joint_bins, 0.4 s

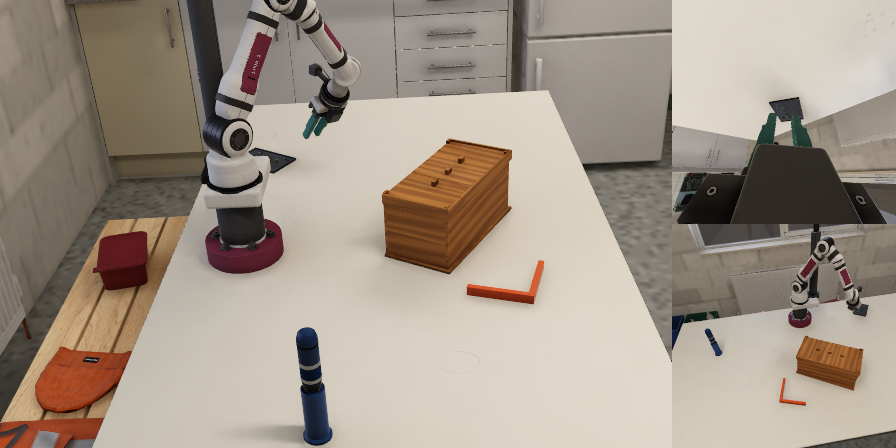R joints -44 25 122 40 57 39, 135 338 140, -43 45 -79, -78 -61 8, 22. Camera 363 -1603 975, -8 87 -49, 100 5 -8

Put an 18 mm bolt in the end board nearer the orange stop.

93 173 103 158 145 76 69
